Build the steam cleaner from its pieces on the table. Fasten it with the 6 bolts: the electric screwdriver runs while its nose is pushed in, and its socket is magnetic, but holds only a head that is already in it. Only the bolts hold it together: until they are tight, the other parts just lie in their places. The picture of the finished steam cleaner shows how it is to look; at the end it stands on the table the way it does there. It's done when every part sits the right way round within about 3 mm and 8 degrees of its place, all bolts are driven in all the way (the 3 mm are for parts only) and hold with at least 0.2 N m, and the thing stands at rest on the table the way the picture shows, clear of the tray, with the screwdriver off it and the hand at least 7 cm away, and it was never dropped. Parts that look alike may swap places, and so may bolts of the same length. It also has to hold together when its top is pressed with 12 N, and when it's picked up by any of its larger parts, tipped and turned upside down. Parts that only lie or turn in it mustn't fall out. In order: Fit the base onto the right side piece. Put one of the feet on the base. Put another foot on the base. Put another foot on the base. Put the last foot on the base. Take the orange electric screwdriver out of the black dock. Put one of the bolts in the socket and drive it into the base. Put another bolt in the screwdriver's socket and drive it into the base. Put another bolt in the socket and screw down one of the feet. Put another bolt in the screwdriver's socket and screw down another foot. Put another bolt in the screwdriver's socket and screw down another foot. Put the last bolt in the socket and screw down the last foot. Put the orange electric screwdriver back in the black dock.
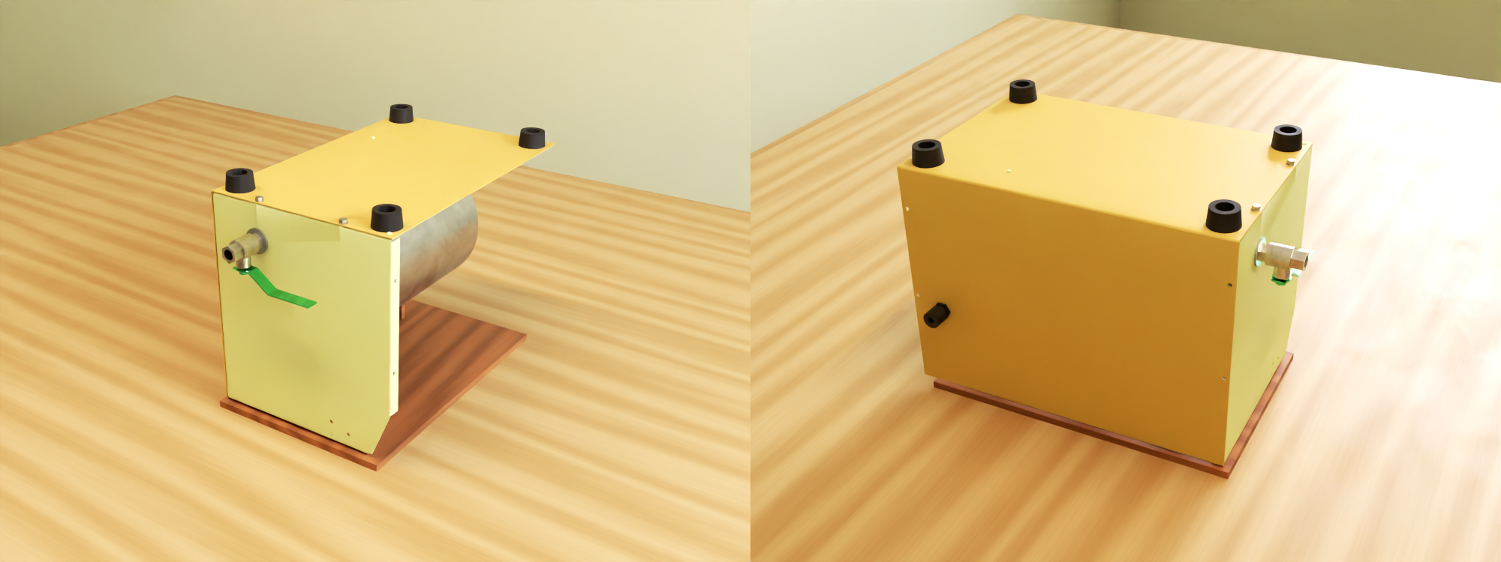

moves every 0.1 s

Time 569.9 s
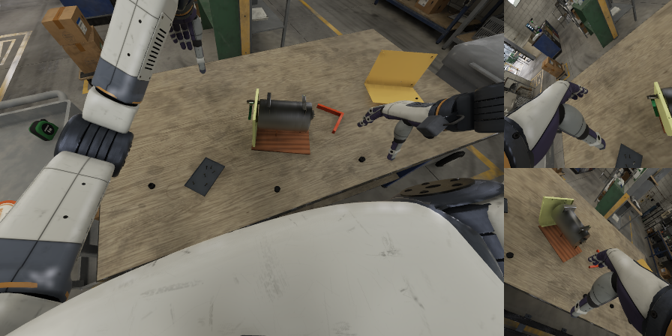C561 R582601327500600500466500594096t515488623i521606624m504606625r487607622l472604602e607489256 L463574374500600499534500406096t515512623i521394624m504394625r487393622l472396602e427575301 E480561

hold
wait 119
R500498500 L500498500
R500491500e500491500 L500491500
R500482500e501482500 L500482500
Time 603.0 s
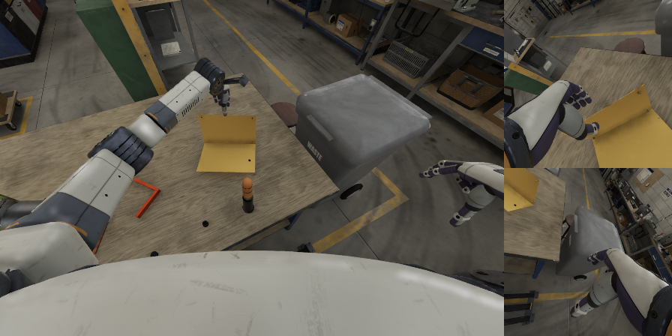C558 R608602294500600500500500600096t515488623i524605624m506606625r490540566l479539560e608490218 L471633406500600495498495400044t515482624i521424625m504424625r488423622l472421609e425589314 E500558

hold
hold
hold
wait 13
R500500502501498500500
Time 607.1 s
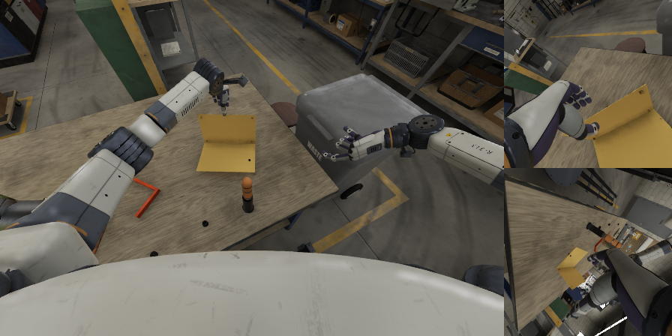C558 R572626355444538574436537433096t515488623i524605624m506606625r490540566l479539560e635573266 L471633406499600495498495400044t515483624i521424625m504424625r488423622l472421609e425589314 E500558

R454511527524463487500
R455509524523465488500
R456507521521466489500
R458505519519467489500
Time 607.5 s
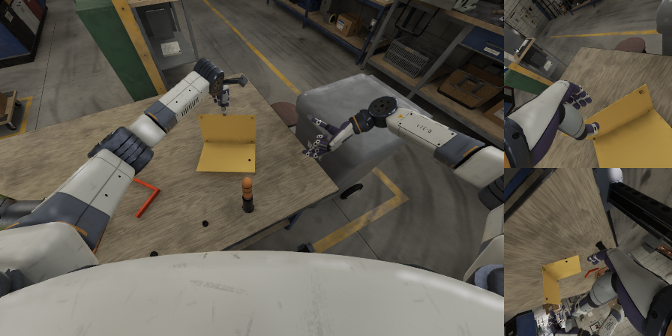C558 R553630364418528549482568429096t515488623i524605624m506606625r490540566l479539560e622580286 L471633406499600495498495400044t515483624i521424625m504424625r488423622l472421609e425589314 E500558

R461503517517469489500
R464502514516471490500
R467500512514473491500
R469499510512474491500e466498529
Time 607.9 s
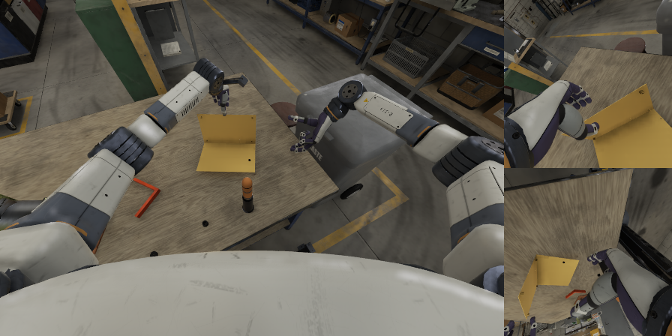C558 R536632370407534514523584451096t515488623i524605624m506606625r490540566l479539560e608580301 L471633406499600495498495400044t515483624i521424625m504424625r488423622l472421609e425589314 E500558

R473497509510477492500
R476497507509480492500
R481496506507483493500e475496517
R484497504506485494500
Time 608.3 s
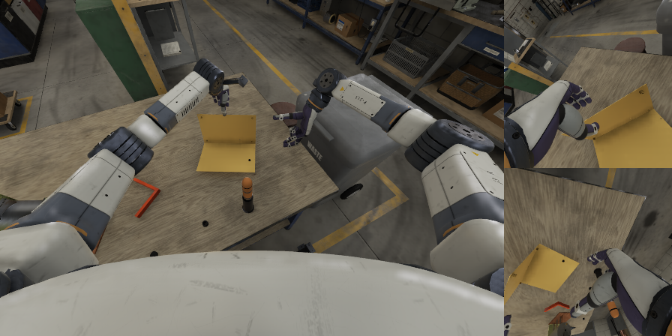C558 R526631372410543492544585472096t515488623i524605624m506606625r490540566l479539560e597579310 L471633406499600495498495400044t515483624i521424625m504424625r488423622l472421609e425589314 E500558

R488497503504488496500
R491498502503492497500
R494499501502495498500
hold
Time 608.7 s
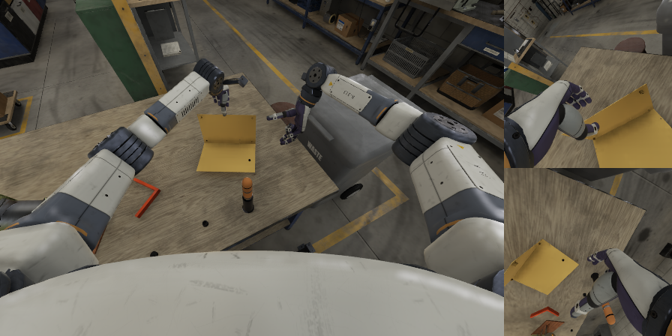C558 R523631373414548483550584481096t515488623i524605624m506606625r490540566l479539560e591577313 L471633406500600495498495400044t515483624i521424625m504424625r488423622l472421609e425589314 E500558

hold
R501500501500500500500
hold
hold
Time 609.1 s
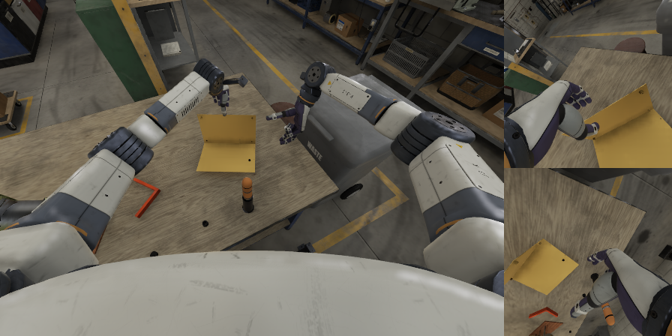C558 R522630373414548482551584483096t515488623i524605624m506606625r490540566l479539560e591577314 L471633406500600495498495400044t515483624i521424625m504424625r488423622l472421609e425589314 E500558

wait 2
Rt500501500i500499500m500499500
Rt500512501i500492501m500488500
Ri500492501
Rt500507501i500493501m500495500
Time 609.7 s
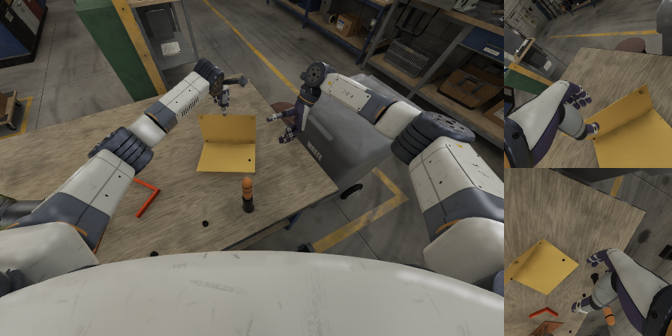C558 R522630373414548482551584483085t515497624i524598625m506597625r490540566l479539560e591577314 L471633406500600495498495400044t515483624i521424625m504424625r488423622l472421609e425589314 E500558

Ri500499500m501500500l500500499
Rt500507501i500495500m500496500r500500499
Rt500514501i500493501m500492500r500500497l500500497
Rt501522500i499489501m500488499
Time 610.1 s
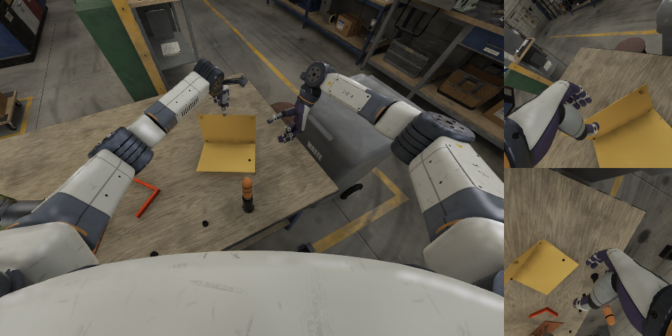C558 R522630373414548482551584483073t515505625i524593626m506592625r490540565l479539559e591577314 L471633406500600495498495400044t515483624i521424625m504424625r488423622l472421609e425589314 E500558

Rt500496499i500501500m500499500r500500501l500500501
Rt500498499i500493499m500495500
Rt500500499i500502499m500497500
R499500500t501520498i500494500m500489499r500501499l501500499
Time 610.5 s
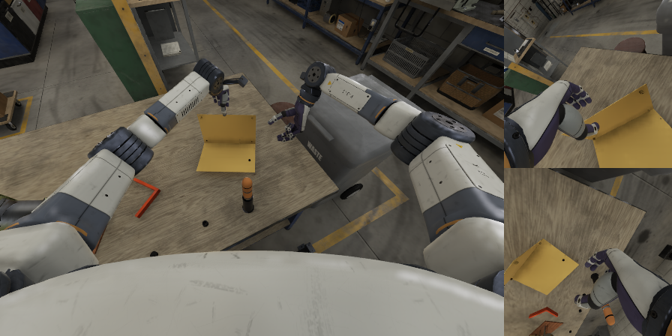C558 R522630373414548482551584483061t515510625i523586626m506585625r490540566l478539560e591577314 L471633406500600495498495400044t515483624i521424625m504424625r488423622l472421609e425589314 E500558

Rt502535493i499488500m500484497r500500497l501500497
Rt503537489i499481498m500480495r500500497
Rt499485501i501499499m500505501r500500502l500500501
Ri501507500r500500502
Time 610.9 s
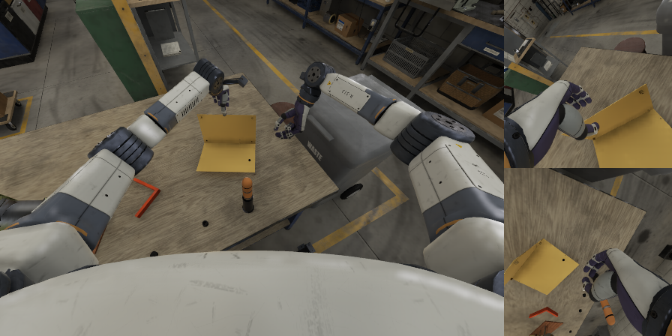C558 R522630373414548482551584483015t517541619i523573625m506569622r490540563l479539557e591577314 L471633406500600495498495400044t515483624i521424625m504424625r488423622l472421609e425589314 E500558

Rt498471506r500500502
Rr500500501l500500501
hold
Rt500499500
Rt500504500i500499500m500499500
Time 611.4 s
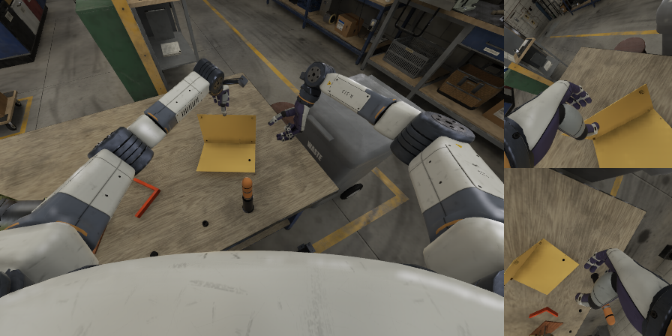C558 R522630373414548482551584483055t515512625i524582625m506582625r490540566l478539560e591577314 L471633406500600495498495400044t515483624i521424625m504424625r488423622l472421609e425589314 E500558

Rt500512500i500488500m500488500
hold
Rt500505499i500498500m500498500
Rt501518496i499492499m500493498r500500498l501500498
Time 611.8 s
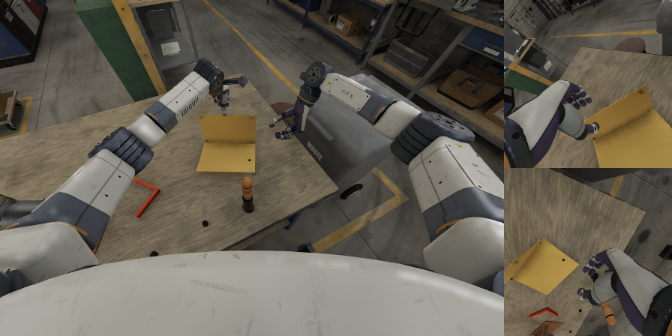C558 R522630373414548482551584483034t515522625i524571625m506571625r490540566l478539560e591577314 L471633406500600495498495400044t515483624i521424625m504424625r488423622l472421609e425589314 E500558

Rt503530490i499486496m500487495r500500497l501500497
Rt503532488i498482495m499483494r500500497
Rt499487503i501504501m500503502r500500502l500500502
Rr500500502l500500502
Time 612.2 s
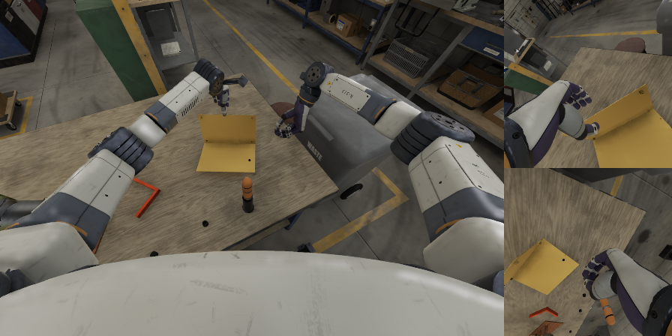C558 R522630373414548482551584483000t517547617i522560623m506560621r490540564l479539557e591577314 L471633406500600495498495400044t515483624i521424625m504424625r488423622l472421609e425589314 E500558

Rt498477507r500500502
Rr500500501l500500501
hold
hold
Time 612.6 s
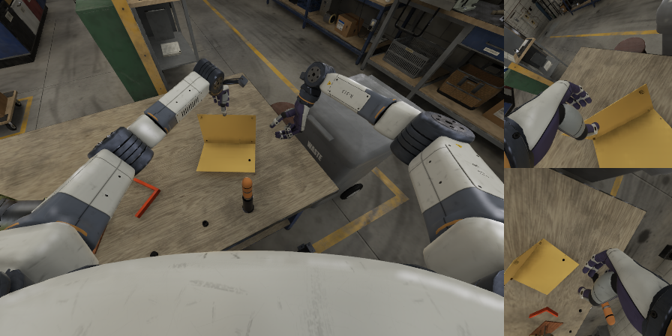C558 R522630373414548482551584483030t515524624i524569625m506569625r490540566l479539560e591577314 L471633406500600495498495400044t515483624i521424625m504424625r488423622l472421609e425589314 E500558

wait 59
L501508498501501500500
L501520495502500499500
L501532495502500499500
L500538497
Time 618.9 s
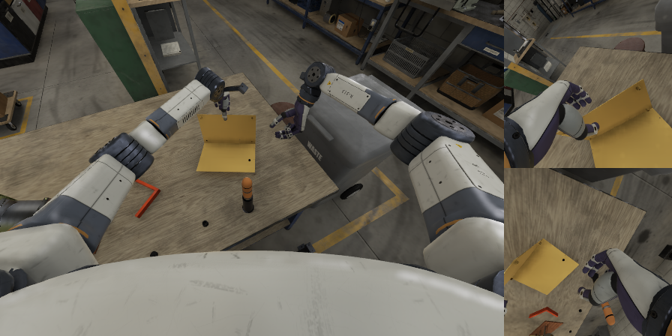C558 R522630373414548482551584483030t515524624i524569625m506569625r490540566l479539560e591577314 L471640405500600497498497400044t515483624i521424625m504424625r488423622l472421609e424593312 E500558

L500537500501500500500
L501533500
L501525500
L500518499
